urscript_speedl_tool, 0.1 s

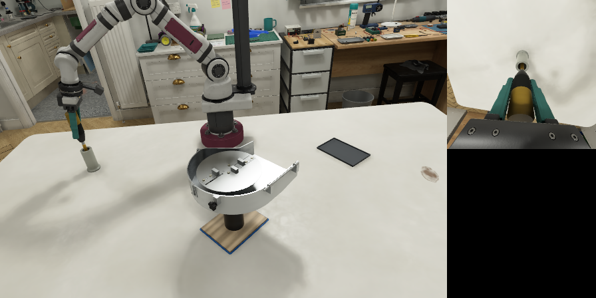R -538 455 849, -23 97 -4, 19 0 -98, 36. Camera 613, -5 56 83, 100 9 0

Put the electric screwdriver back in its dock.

speedl(in_tool([0.028, 0.006, 0.120, 0.00, 0.00, 0.00]), a=5)
rq_move(255)
